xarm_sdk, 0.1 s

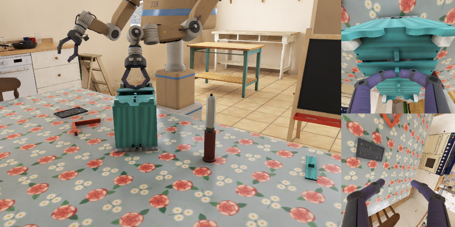R 551 -296 297, 66 5 -75, 73 18 66, 58, tips 0 -38 146, 0 37 147. L 541 222 193, 27 25 -93, -70 72 -1, 3, tips 0 8 129, 0 -11 130. Base. Camera 1337 1081 494, -72 -61 -33, -64 77 -1
right.set_servo_cartesian([550.9, -296.4, 297.3, 138.5, 4.9, 99.4])
right.set_gripper_position(394)
right.move_thumb(0.0, -38.2, 145.7)
right.move_index(0.0, 36.9, 146.6)
left.set_servo_cartesian([541.1, 221.5, 193.5, -179.3, 21.4, -135.5])
left.set_gripper_position(21)
left.move_thumb(0.0, 8.3, 129.3)
left.move_index(0.0, -11.4, 129.5)
base.move(0.0, 0.0, 0.0)

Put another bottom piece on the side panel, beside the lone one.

right.set_servo_cartesian([550.8, -296.3, 297.3, 138.5, 4.7, 99.4])
right.set_gripper_position(395)
right.move_thumb(0.0, -38.7, 145.7)
right.move_index(0.0, 37.6, 146.6)
left.set_servo_cartesian([540.6, 221.6, 189.9, -179.4, 21.4, -135.5])
left.set_gripper_position(0)
left.move_thumb(0.0, 5.0, 127.1)
left.move_index(0.0, -6.4, 127.5)
base.move(0.0, 0.3, 0.0)
